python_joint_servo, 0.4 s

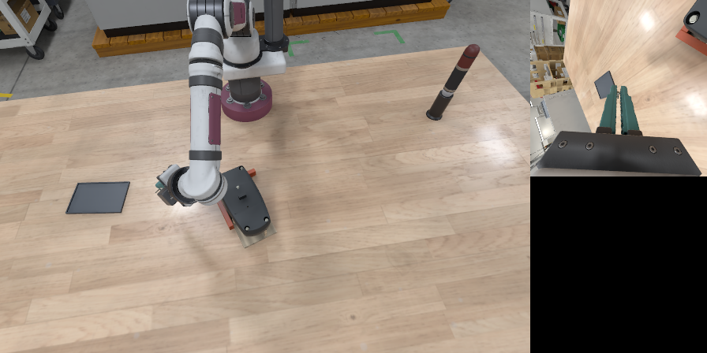R joints 11 55 73 -69 100 19, 370 -226 118, -50 -53 -69, 50 48 -72, 6. Camera 769 -24 697, -56 5 -83, 14 99 -3
arm.servo_j([0.196, 0.966, 1.276, -1.201, 1.741, 0.334])
arm.gripper.move(0.006)

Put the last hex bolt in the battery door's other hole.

arm.servo_j([0.018, 0.964, 1.360, -1.344, 1.792, -0.036])
arm.gripper.move(0.000)
